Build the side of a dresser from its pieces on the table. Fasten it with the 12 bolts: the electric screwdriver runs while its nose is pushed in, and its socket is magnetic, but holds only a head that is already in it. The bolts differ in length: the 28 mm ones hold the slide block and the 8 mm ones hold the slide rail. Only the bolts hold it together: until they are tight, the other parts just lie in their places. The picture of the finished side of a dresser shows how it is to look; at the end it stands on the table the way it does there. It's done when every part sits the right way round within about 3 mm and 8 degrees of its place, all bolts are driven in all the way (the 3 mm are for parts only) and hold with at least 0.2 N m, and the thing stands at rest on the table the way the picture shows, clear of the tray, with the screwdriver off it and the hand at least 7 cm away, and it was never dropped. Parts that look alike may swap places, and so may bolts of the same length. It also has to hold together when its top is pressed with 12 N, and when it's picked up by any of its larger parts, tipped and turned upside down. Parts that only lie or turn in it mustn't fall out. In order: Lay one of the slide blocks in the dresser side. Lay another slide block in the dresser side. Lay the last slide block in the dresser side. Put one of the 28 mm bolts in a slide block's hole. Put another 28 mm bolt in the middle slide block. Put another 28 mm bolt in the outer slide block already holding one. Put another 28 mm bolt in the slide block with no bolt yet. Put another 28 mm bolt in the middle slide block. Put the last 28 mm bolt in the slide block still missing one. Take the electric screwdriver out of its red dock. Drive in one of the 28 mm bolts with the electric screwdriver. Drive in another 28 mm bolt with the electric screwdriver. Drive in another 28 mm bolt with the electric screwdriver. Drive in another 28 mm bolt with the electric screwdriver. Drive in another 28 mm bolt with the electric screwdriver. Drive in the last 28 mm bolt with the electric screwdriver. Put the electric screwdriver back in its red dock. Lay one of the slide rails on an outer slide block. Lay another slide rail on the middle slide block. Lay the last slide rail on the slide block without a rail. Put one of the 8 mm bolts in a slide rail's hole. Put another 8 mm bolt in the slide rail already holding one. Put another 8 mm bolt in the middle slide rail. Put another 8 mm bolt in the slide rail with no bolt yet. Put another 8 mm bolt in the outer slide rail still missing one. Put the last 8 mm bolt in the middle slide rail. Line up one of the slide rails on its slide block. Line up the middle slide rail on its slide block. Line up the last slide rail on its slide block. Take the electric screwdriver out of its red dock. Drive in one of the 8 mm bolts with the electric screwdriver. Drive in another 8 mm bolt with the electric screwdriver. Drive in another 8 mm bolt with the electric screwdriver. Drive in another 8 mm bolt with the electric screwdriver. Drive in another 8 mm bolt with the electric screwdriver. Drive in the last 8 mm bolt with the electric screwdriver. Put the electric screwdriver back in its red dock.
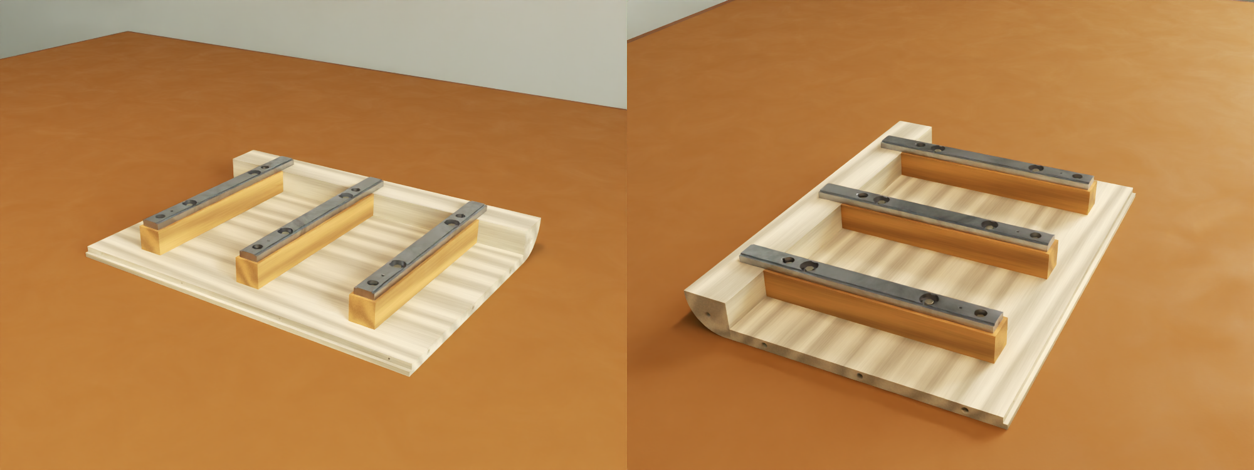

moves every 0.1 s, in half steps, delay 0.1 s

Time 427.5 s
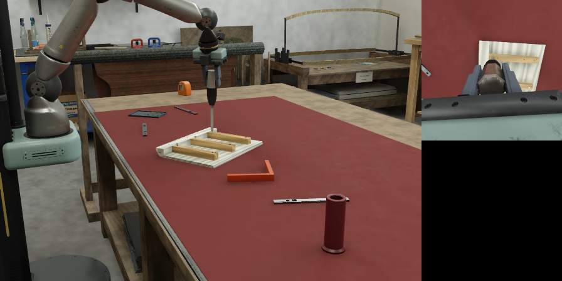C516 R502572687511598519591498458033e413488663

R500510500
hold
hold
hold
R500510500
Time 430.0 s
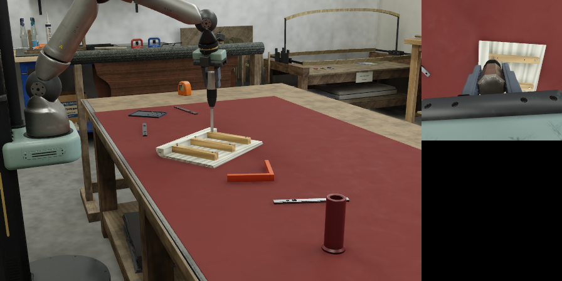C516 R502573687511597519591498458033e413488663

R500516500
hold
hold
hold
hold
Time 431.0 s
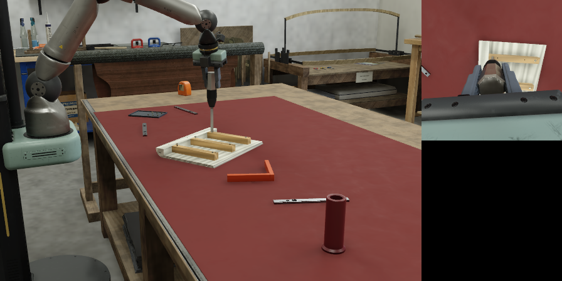C516 R502574687511597520591498459033e413488663

hold
hold
hold
hold
hold
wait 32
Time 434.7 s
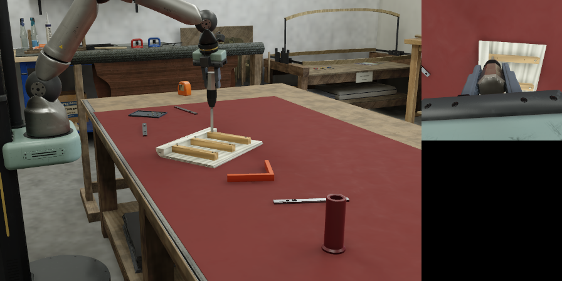C516 R502574687511597519591498458033e413488663

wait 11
R502512501
R500510500
R499506497
R499502494503500499500
R495500489507500497500
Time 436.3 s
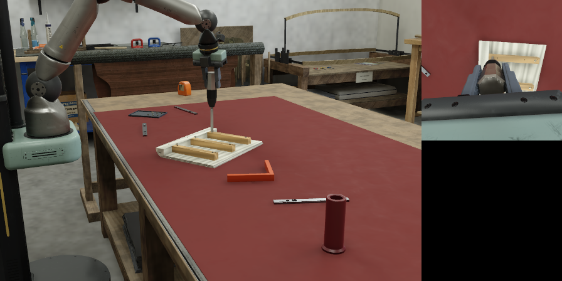C516 R502573687511597520591499458033e413488663

R491500482511500495500
R488500475514500493500
R487504472517500492500
R487506472517500492500
R487506472516500491500
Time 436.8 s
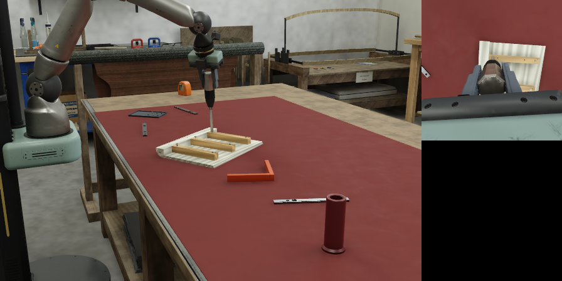C516 R499573681517593534591499458033e407485656

R487508472517500489500
R486508471518500491500
R487508472517500492500
R489508473514502493500
R490506479512500493500
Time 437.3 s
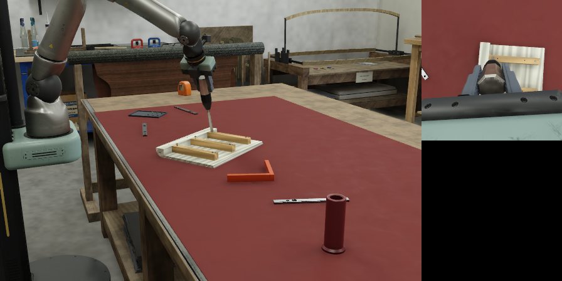C516 R496574673526582550590498457033e403483647

R493502481508500496500
R493492486
R492480487
R491472492491502503500
R491466492483504508500
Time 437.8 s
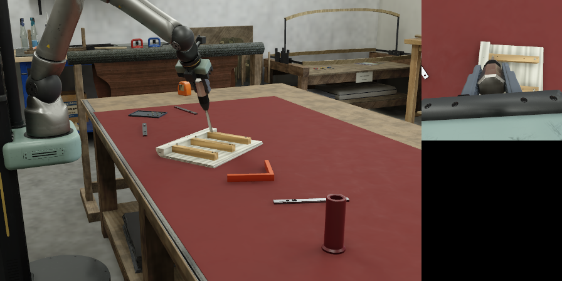C516 R493572669528580553590498457033e400482647

R488466497475506512500
R486472496471506514500
R486482496470506516500
R486490496471508514500
R488500497475506512500
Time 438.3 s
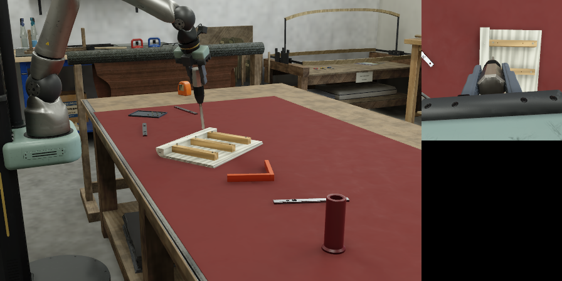C516 R490566668519594530588498452033e397479655

R491510499483504511500
R497514498491502506500
R498508499
R498502499
R500500500
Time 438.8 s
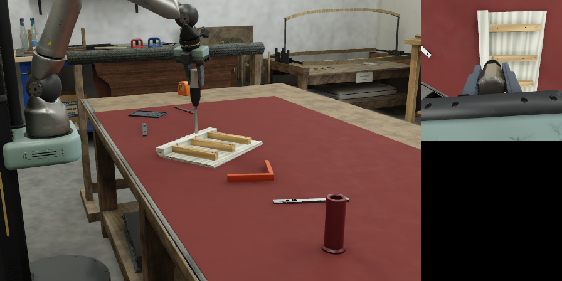C516 R489568667513597519587498450033e398480657

hold
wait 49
R499500497
R498500496
R497502493
R498504492
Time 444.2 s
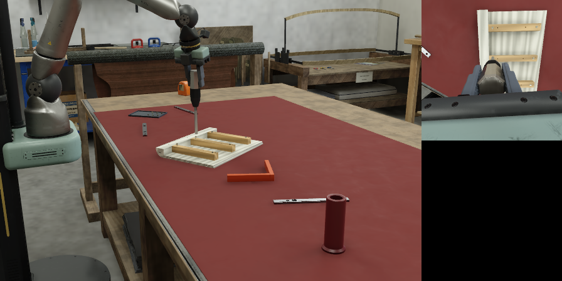C516 R488569667514597519587498450033e398480656

R497506493
R498504496
R499502497
R501502498
R500504500
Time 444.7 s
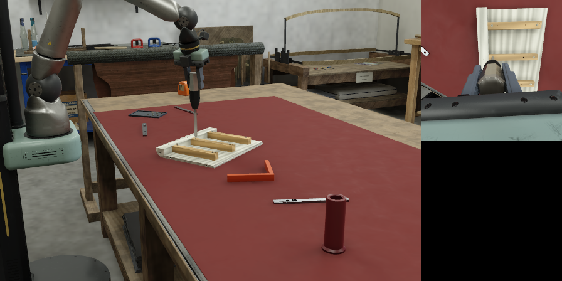C516 R488570665513597519587498450033e399480656

hold
R499508502
R500510500
R500510500
R500510500
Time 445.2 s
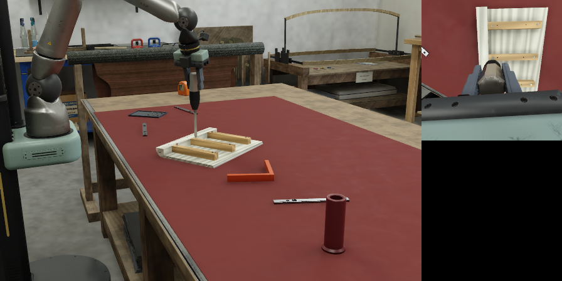C516 R488571666514597519587498450033e399480656

R500508500
R500508500
R500510500
hold
hold
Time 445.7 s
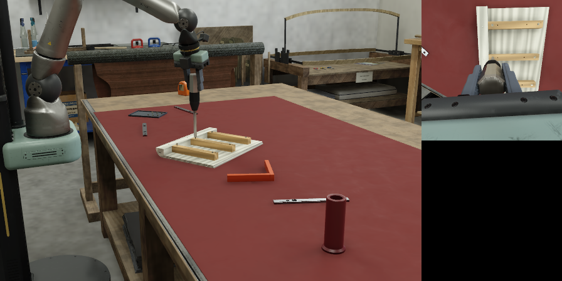C516 R488572666513597519587498450033e399480656

R500508500
hold
R500510500
hold
hold
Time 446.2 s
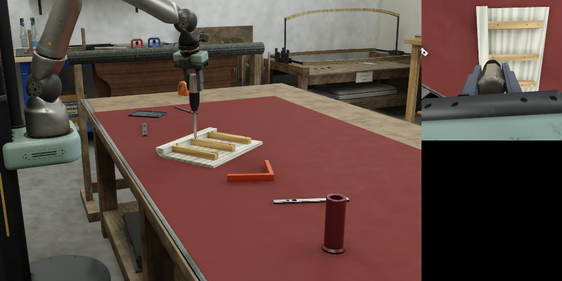C516 R488572666513597519587498450033e399480656

hold
R500510500
hold
R500510500
hold
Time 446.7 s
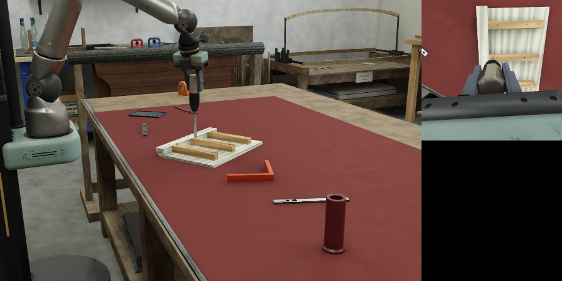C516 R488572666513597519587498450033e399480656

R500510500
hold
R500512500
hold
hold
